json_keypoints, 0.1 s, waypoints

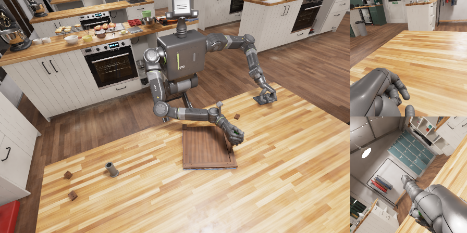R 667 25 202, 74 67 0, 67 -74 3, 0, tips 66 95 80, 22 43 74, 5 42 73, -11 39 72, -29 45 75. L 442 411 87, 41 -35 -84, -77 -63 -11, 3, tips 18 -34 107, 18 -60 108, 7 -44 74, -9 -40 66, -21 -39 59. Base. Camera 1011 -471 850, -68 25 -69, 41 91 -7
{"right": {"points": [578.8, -56.1, 201.7, 660.7, 32.1, 201.9, 674.2, 17.3, 202.5], "thumb": [65.8, 95.2, 79.8], "index": [22.0, 43.0, 73.6], "middle": [4.7, 41.6, 73.4], "ring": [-11.3, 38.9, 72.0], "little": [-28.7, 44.8, 75.4]}, "left": {"points": [393.4, 453.4, 188.6, 433.4, 404.0, 86.2, 450.9, 418.2, 88.7], "thumb": [17.6, -34.2, 106.6], "index": [18.0, -59.9, 108.2], "middle": [6.5, -43.9, 74.3], "ring": [-9.5, -40.0, 66.4], "little": [-21.3, -39.4, 59.3]}, "base": [0.0, 0.0, 0.000]}

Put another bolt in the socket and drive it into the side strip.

{"right": {"points": [577.0, -55.6, 197.4, 660.4, 31.3, 197.5, 673.6, 16.3, 198.1], "thumb": [62.9, 96.5, 79.9], "index": [22.6, 43.8, 70.3], "middle": [4.8, 43.2, 70.4], "ring": [-11.3, 39.1, 68.3], "little": [-28.8, 44.7, 74.4]}, "left": {"points": [360.0, 475.6, 183.1, 393.1, 444.8, 71.4, 405.9, 462.8, 72.5], "thumb": [17.7, -34.0, 106.7], "index": [18.6, -59.7, 108.0], "middle": [6.5, -44.0, 74.5], "ring": [-9.5, -40.1, 65.6], "little": [-21.3, -39.4, 59.4]}, "base": [0.0, -0.7, 0.000]}
